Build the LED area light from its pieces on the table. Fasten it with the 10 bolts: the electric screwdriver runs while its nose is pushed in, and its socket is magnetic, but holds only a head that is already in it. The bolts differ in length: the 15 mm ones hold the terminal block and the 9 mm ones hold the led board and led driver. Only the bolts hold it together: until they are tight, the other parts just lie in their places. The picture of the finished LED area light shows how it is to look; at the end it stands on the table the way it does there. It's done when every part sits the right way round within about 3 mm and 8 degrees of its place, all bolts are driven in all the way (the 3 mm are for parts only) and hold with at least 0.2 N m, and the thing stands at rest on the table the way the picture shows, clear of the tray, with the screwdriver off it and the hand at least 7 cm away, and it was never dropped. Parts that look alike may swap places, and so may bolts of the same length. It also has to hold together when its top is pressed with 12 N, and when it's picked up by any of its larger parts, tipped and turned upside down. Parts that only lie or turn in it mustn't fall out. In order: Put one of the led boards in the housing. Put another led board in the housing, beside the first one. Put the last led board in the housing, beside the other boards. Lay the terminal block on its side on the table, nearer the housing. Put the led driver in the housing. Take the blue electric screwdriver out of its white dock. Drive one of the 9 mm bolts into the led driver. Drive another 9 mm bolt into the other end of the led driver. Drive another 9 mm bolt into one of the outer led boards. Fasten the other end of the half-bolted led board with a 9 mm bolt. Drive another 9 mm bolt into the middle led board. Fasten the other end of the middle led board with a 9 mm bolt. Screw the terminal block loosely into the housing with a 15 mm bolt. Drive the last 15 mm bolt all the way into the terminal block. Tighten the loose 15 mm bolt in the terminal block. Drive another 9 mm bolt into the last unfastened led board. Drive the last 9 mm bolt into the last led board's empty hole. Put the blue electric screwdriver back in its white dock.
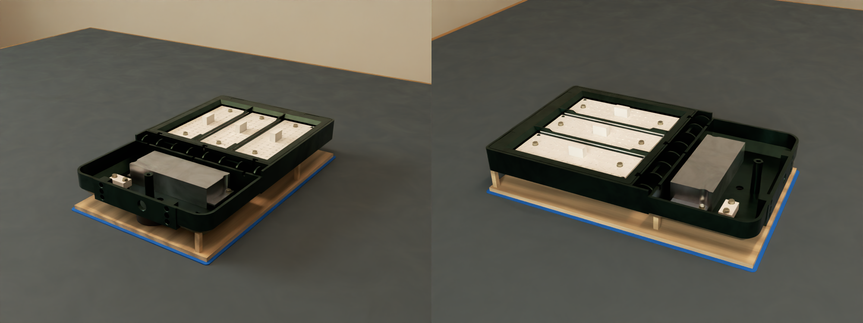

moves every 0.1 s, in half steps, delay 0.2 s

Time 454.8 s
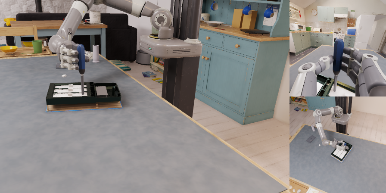C522 R435573520556499417417497444021t500477675i530522678m500521678r470520678e432510649

R498510501
hold
hold
R501510502
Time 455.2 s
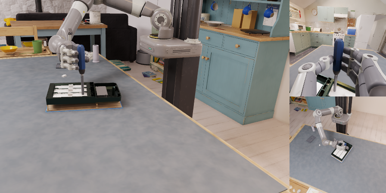C522 R435573520556499417417497444021t500477675i530522678m500521678r470520678e432510648

hold
hold
R500512500
hold
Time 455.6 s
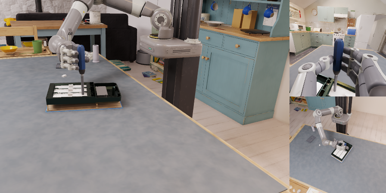C522 R435573521556499417417497444021t500477675i530522678m500521678r470520678e432510649

hold
hold
hold
hold
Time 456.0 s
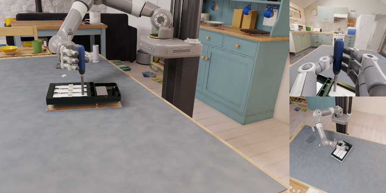C522 R435574520556499417417497444021t500477675i530522678m500521678r470520678e432510648

hold
R498512501
hold
hold
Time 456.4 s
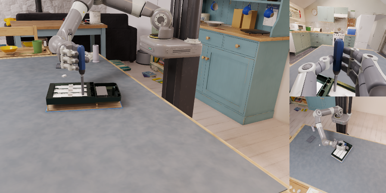C522 R435574520556499417417497444021t500477675i530522678m500521678r470520678e432510648

hold
hold
hold
hold
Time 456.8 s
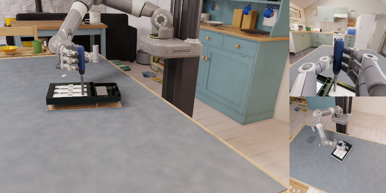C522 R435574520556499417417498444021t500477675i530522678m500521678r470520678e432510648

hold
Ri500489496e494526521
Rt500515495i500486495m500487496r500485495
R499510502i500488495m500489496r500487495
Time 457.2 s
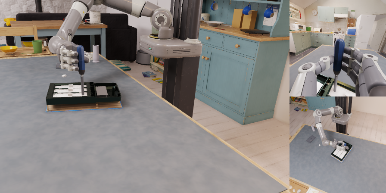C522 R436574520556499417417498444022t500479674i530524679m500523678r470522678e432512650

Ri500489496m500490497r500488496
Rt500518493
R499512502m500491497
hold
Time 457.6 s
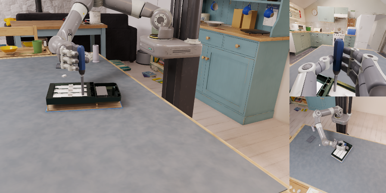C522 R435574520556499417417498444021t500477675i530522677m500521678r470520678e431513651

R500512500
hold
hold
hold
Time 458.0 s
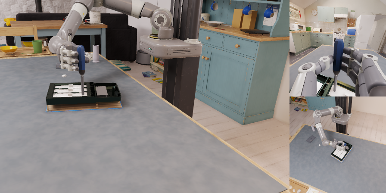C522 R435574520556499417417497444021t500477675i530522677m500521678r470520678e431513651

hold
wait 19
R500508500
R498502501
R499492502
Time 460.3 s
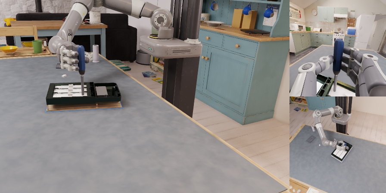C522 R435574520556499417417498444021t500477675i530522677m500521678r470520678e431513651

R501482502
R501474502i500491497
R501464502498500501500
R501474502
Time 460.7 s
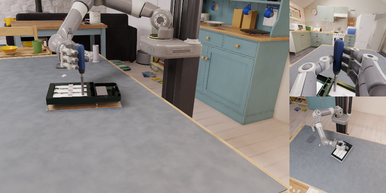C522 R435571521556500417417498444021t500477675i530522677m500521678r470520678e432510652

R500488500
R500496500
hold
hold
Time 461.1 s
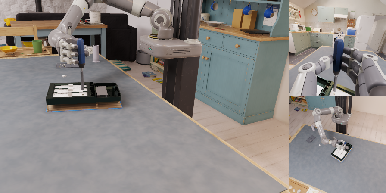C522 R435567521556500417417497444021t500477675i530522677m500521678r470520678e433508652

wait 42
Rr500488495
hold
hold
hold
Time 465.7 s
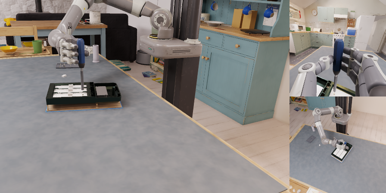C522 R435567521556500417417497444021t500477675i530522677m500521677r470520677e433508652

hold
hold
hold
hold
hold
hold
hold
hold
hold
hold
hold
Rr500489496
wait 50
R500498500
R500488500
R499482502504500499500
R489486512517504493500
R473496523529506485500
